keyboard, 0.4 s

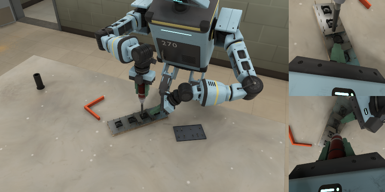R -14 723 900, -1 100 -1, 91 1 -41, 37. L 39 868 916, -74 67 5, 7 0 100, 0. Base. Camera 921, 0 64 77, 100 0 0

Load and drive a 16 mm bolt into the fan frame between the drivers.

R> f6 w1 x10 L> f8
